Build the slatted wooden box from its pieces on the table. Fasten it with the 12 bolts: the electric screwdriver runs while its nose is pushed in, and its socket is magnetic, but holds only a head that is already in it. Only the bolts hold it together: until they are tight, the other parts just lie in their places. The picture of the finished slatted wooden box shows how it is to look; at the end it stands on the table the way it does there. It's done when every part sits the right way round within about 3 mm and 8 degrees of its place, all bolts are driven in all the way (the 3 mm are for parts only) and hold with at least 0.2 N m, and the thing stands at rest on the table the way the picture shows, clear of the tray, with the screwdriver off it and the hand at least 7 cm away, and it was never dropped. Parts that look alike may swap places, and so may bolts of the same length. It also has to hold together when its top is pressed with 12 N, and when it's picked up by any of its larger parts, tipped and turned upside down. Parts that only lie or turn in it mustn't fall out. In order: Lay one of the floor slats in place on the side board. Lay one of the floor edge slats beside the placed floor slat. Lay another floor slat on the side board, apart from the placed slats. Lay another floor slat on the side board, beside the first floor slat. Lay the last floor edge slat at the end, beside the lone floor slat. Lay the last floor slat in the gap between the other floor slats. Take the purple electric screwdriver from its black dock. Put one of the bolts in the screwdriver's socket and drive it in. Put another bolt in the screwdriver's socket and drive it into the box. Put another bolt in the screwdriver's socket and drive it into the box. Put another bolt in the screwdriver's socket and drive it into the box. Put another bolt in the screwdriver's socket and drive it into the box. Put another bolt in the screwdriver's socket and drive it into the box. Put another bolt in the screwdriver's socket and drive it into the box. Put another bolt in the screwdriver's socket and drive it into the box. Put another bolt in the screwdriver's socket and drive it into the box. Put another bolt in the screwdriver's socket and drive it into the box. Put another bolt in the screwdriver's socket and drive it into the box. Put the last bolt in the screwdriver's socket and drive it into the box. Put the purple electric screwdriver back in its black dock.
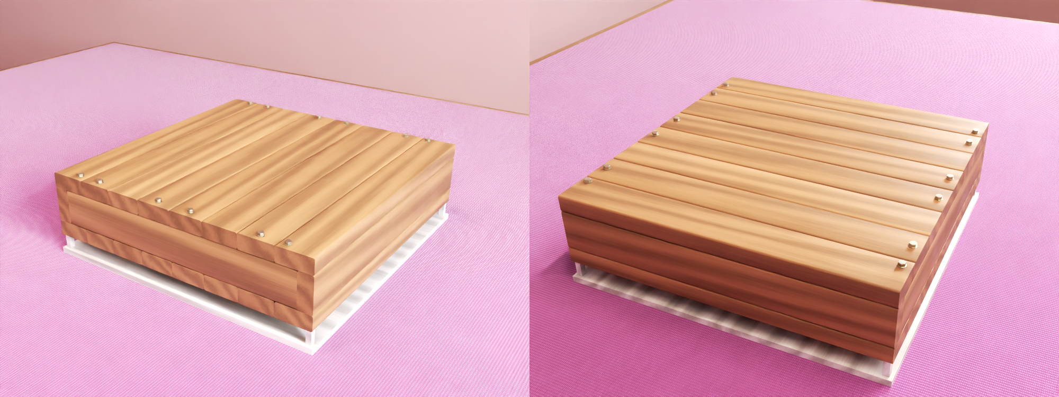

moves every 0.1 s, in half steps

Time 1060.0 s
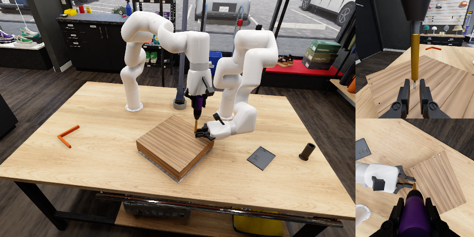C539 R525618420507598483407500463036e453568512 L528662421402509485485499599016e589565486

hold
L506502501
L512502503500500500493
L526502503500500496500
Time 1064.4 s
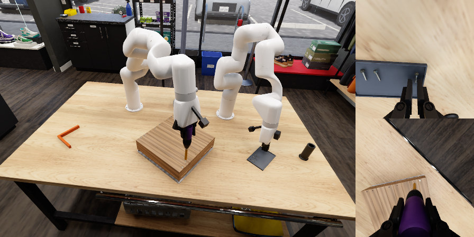C539 R513629386511598485420500439036e459583489 L628694428513598488569500573008e594561500

hold
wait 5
R502500502e508502503
hold
R504504504
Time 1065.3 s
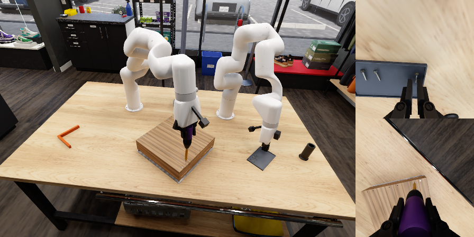C539 R513630386511598486421500439036e460583490 L628694428513598488569500573008e594561500

R500506502
R502506504
R502502504
R500502502
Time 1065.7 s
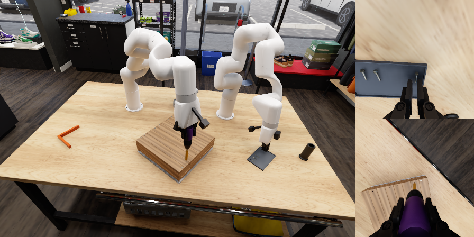C539 R514631386511598485420500439036e460582490 L628694428513598488569500573008e594561500

R498504500
R498506500
R500506502
R500508502
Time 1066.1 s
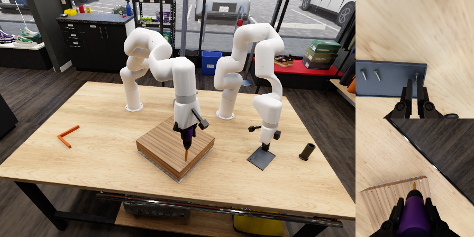C539 R513632386511598485420500439036e460582491 L628694428513598488569500573008e594561500

R500510500
hold
R500510500
hold
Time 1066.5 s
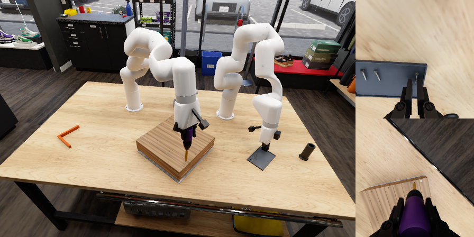C539 R513633386511598485420500439036e460582491 L628694428513598488569500573008e594561500

hold
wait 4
R500508500
R500502500
R500494500
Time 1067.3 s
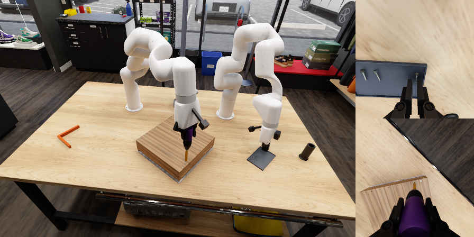C539 R513632386511598485420500439036e460582491 L628694428513598488569500573008e594561500

R500486498
R500476498
R498474500
R498484502
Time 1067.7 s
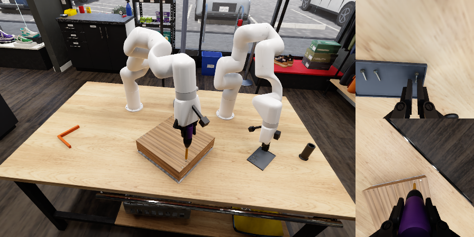C539 R513629386511598485420500439036e460582490 L628694428513598488569500573008e594561500

hold
hold
hold
R500496500
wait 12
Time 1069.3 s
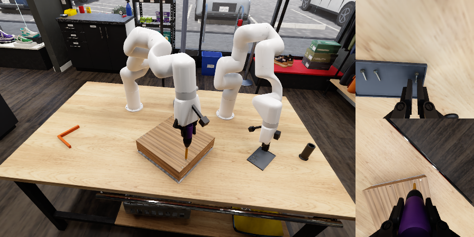C539 R513629386511598485420500439036e460582490 L628694428513598488569500573008e594561500

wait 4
R500498500
R502500498
R504504498
R502508500
R500510500
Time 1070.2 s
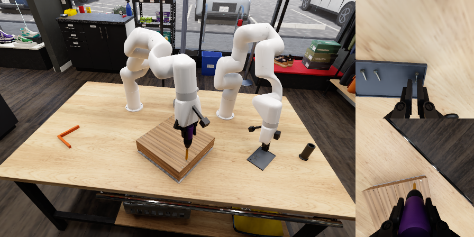C539 R514630386511598486420500439036e460583490 L628694428513598488569500573008e594561500

R498508500
R500506502
R500506502
R500506502
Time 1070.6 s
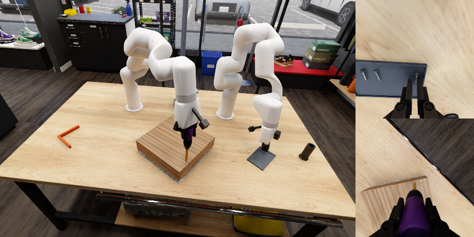C539 R514632386511598485420500439036e460582490 L628694428513598488569500573008e594561500

R500502500
R500504500
R500508500
R500512500
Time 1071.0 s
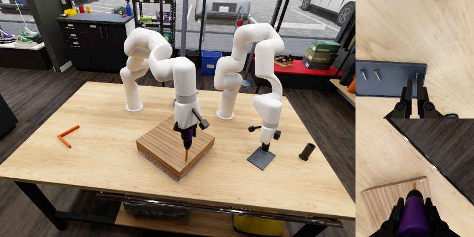C539 R514632386511598485420500439036e460582491 L628694428513598488569500573008e594561500

R500516500
hold
hold
hold
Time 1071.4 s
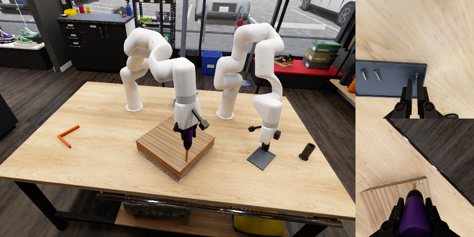C539 R514633386511598485420500439036e460582491 L628694428513598488569500573008e594561500

hold
hold
hold
hold
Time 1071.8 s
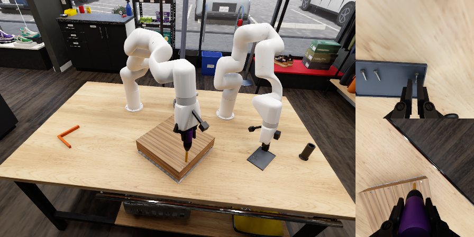C539 R514634386511598485420500439036e460582491 L628694428513598488569500573008e594561500

hold
hold
hold
hold
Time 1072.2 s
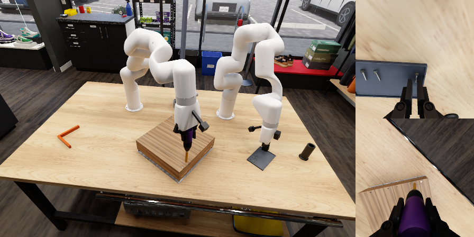C539 R514635386511598485420500439036e460582491 L628694428513598488569500573008e594561500

hold
hold
hold
hold
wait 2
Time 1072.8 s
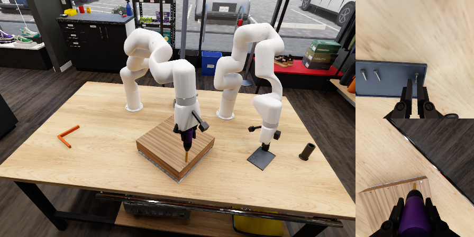C539 R514635386511598485420500439036e460582491 L628694428513598488569500573008e594561500

hold
hold
hold
hold
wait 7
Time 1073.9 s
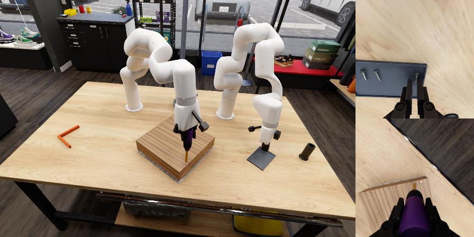C539 R514634386511598485420500439036e460582491 L628694428513598488569500573008e594561500

hold
L500504502
L500508502
L500510502500498500500
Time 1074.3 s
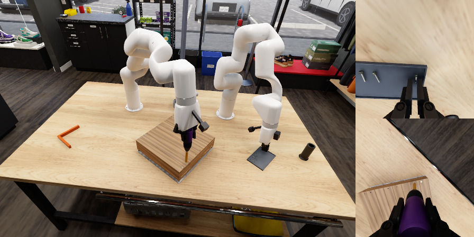C539 R514635386511598485420500439036e460582491 L628695428513598488568500573008e594561499

L500510500
L500508500
hold
L498502500
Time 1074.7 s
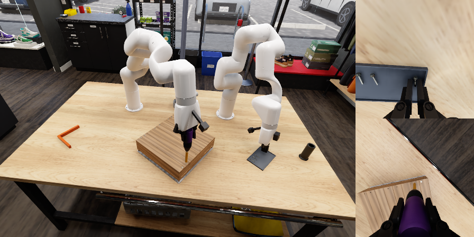C539 R514635386511598485420500439036e460582491 L628696428513598488568500573008e595562497

L498502498
L496502498
L496502496
L498504498
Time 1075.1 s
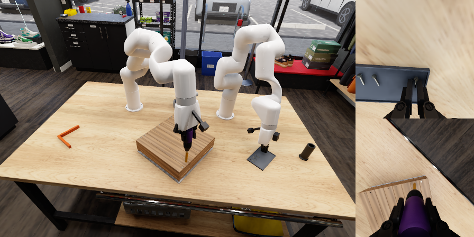C539 R514634386511598485420500439036e460582491 L627697428513598488568500573008e595562497

L500506498
L502506500
L500500500
hold
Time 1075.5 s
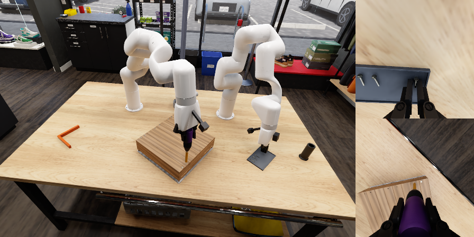C539 R514635386511598485420500439036e460582491 L627697428513598488568500573008e595562497

hold
hold
hold
hold
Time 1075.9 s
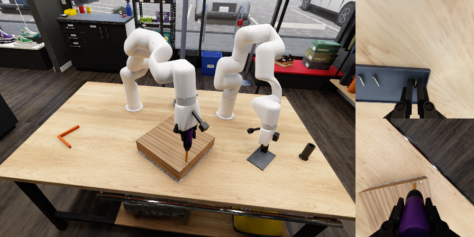C539 R514634386511598485420500439036e460582491 L627697428513598488568500573008e595562497

hold
hold
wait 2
R500500500 L500500500500500500495
R500508502
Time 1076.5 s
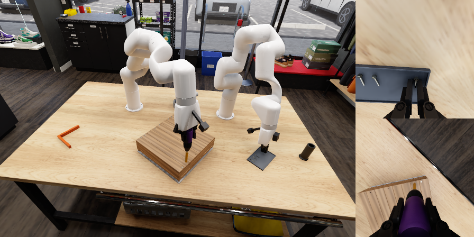C539 R514635386511598485420500440036e460582491 L627697428513598488568500573006e595562497

R500514502
R498514504 L500500500500500500494
R498510504
R498518504
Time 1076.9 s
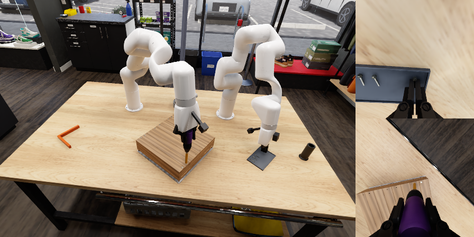C539 R514636386512598484420500439036e460581492 L627697428513598488568500573002e595562497

R500520504
R500518504
hold
hold
